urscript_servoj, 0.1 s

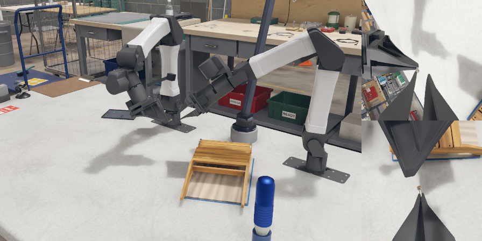R joints 10 -2 114 65 57 66, 287 -132 139, -5 55 -84, 83 49 28, 1. L joints 63 -4 123 8 103 79, 253 -96 152, 55 -60 -58, -11 63 -77, 16. Camera 1150 657 618, -71 -59 -38, -64 77 -2
servoj([0.1717, -0.0400, 1.9874, 1.1368, 0.9943, 1.1483]) # right
rq_move(250) # right
servoj([1.1074, -0.0781, 2.1382, 0.1422, 1.7968, 1.3848]) # left
rq_move(200) # left

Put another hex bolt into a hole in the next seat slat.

rq_move(255) # right
servoj([1.1067, -0.0715, 2.1357, 0.1373, 1.7958, 1.3787]) # left
